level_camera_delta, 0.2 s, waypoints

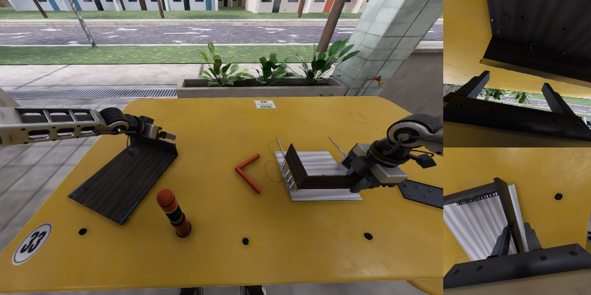R 403 404 244, 0 100 0, 0 0 -100, 30. L -255 400 480, 24 74 62, -93 0 36, 110. Base. Head 0 45. Camera 495, 0 71 71, 100 0 0

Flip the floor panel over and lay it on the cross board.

R500479499500500500500 L500474505498495500483 B500500500 E501500
